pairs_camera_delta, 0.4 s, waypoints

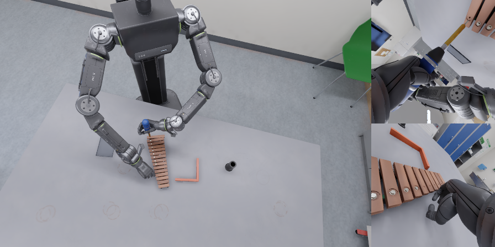R -199 277 1097, 6 48 88, 74 57 -36, 3, tips 14 28 90, 15 51 91, 5 37 62, -8 34 55, -17 33 50. L -233 54 1011, -77 61 -18, 60 61 -52, 0, tips 20 -49 102, 17 -57 103, 4 -36 104, -10 -42 100, -24 -44 90. Base. Camera 1137, 5 -40 -92

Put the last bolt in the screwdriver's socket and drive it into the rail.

R: position x=+0 y=+0 z=+0 grip=+1 thumb thumb_x=+0 thumb_y=+0 thumb_z=+0 index index_x=-1 index_y=+0 index_z=+0 middle middle_x=+1 middle_y=+0 middle_z=-1 ring ring_x=+0 ring_y=+0 ring_z=+0 little little_x=+0 little_y=+0 little_z=+0 | L: position x=+4 y=+1 z=+5 rotation rx=+0.0 ry=+0.1 rz=-0.3 thumb thumb_x=+0 thumb_y=-16 thumb_z=-9 index index_x=+0 index_y=+7 index_z=-2 middle middle_x=+0 middle_y=+2 middle_z=+0 ring ring_x=+0 ring_y=+1 ring_z=+0 little little_x=+1 little_y=+1 little_z=-1 | base forward=+0 left=+0 turn_left=+0.0
